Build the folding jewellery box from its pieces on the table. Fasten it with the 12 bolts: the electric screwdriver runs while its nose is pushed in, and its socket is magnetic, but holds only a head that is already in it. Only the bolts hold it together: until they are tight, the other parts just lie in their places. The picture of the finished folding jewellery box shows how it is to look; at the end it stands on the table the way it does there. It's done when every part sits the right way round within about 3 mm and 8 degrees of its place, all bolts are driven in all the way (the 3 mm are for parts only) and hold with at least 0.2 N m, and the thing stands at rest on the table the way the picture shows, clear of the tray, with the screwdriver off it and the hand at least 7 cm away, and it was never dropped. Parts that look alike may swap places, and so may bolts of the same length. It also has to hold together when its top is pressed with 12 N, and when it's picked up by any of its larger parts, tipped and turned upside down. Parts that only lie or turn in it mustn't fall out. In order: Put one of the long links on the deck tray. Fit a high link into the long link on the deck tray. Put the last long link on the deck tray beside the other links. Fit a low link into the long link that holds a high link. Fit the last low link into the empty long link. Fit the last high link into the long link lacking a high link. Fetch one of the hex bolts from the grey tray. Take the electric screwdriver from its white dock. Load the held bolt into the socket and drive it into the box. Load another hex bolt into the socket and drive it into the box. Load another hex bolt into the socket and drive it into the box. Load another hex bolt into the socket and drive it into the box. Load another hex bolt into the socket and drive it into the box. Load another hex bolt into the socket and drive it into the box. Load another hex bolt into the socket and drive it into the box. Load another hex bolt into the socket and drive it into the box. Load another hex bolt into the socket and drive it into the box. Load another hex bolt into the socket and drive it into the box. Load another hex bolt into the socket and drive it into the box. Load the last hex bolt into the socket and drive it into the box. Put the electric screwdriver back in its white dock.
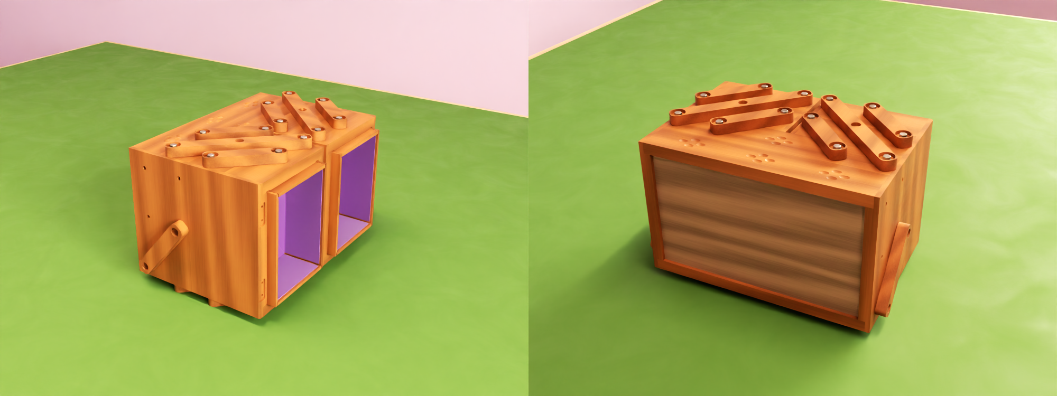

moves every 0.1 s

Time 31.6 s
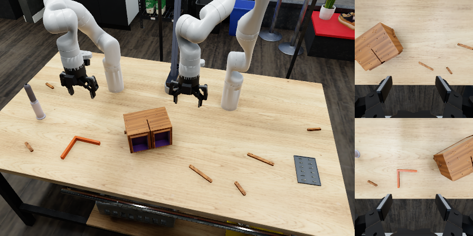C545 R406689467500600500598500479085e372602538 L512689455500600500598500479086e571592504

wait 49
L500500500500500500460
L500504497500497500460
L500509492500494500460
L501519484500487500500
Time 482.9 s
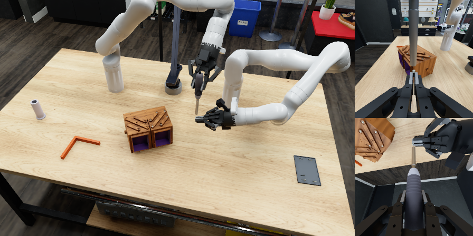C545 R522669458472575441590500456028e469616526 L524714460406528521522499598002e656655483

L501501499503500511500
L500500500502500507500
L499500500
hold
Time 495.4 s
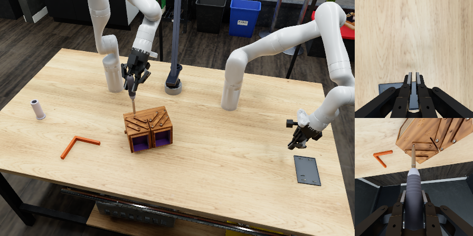C545 R454685476472575441590500456028e416588557 L630742446474596506523501597008e646622507

L547518494496501482500
L539521495496501483500
L523520497497501487500
L510515498497501491500
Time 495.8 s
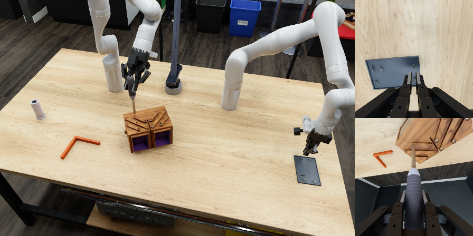C545 R454685476472575441590500456028e416588557 L646750444496600501524500597008e643621504

L502508499
hold
L500500500500500499500
hold
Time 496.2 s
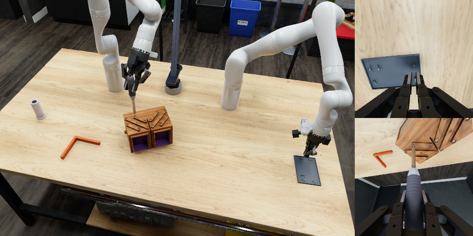C545 R454685476472575441590500456028e416588557 L647752444500600500525500597008e642620503

hold
hold
hold
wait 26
R500500500 L500501500501500500500
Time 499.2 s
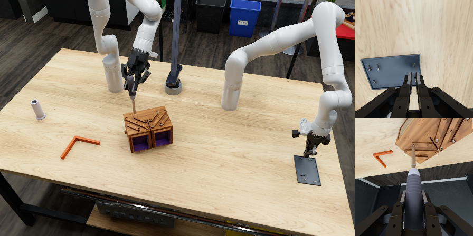C545 R454685476472575441590500456028e416588557 L647752444500600500525500597008e642620502

R500502499 L498506500505500499500
R500504498 L497511500508500498500
R500504499 L497514499507500499500
R500503500 L499514501504500499500
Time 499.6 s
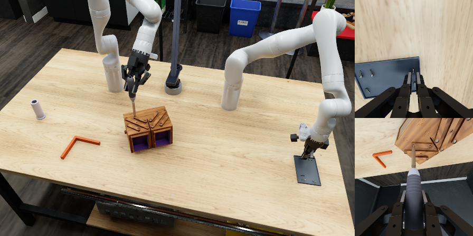C545 R454687475472575441590500457028e417588556 L646757444501600509525491596008e641623495

R500503500 L499511500
R500502500 L499507500501500500500
R500501500
L500502499499500500500
